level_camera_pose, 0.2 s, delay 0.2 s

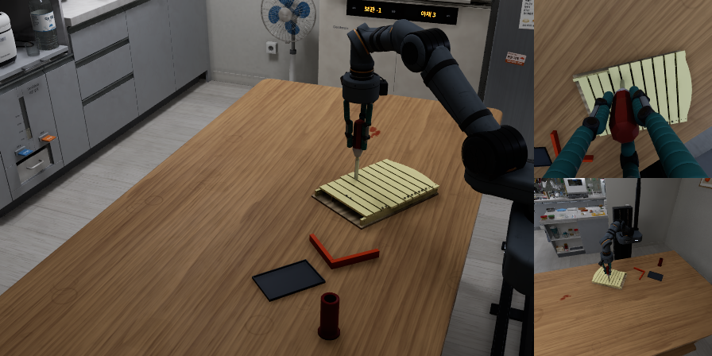R 245 790 1604, 1 100 2, 42 -2 91, 32. Base. Camera 945, -1 49 87, 100 2 0
R561698651501600502542498591032 B500500500

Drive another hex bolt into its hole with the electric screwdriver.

R561699651501600502542498591020
